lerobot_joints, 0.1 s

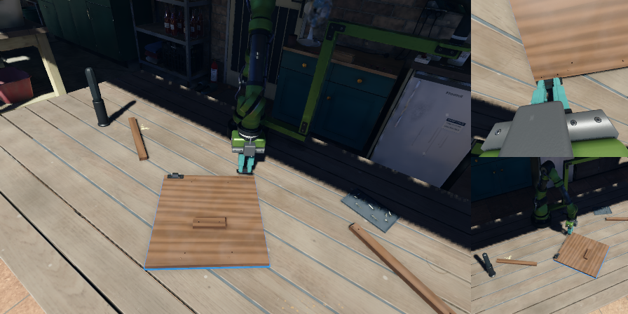R joints -23 9 7 136 -12 40 -18, 239 135 59, 0 0 -100, 62 -78 0, 17. Camera 792 431 593, -67 -40 -62, -57 82 8
{"j1.pos": -22.7, "j2.pos": 9.2, "j3.pos": 7.2, "j4.pos": 136.4, "j5.pos": -12.4, "j6.pos": 40.2, "j7.pos": -17.6, "grip.pos": 18}

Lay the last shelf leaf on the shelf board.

{"j1.pos": -22.8, "j2.pos": 10.3, "j3.pos": 7.1, "j4.pos": 136.9, "j5.pos": -12.2, "j6.pos": 38.3, "j7.pos": -16.8, "grip.pos": 12}
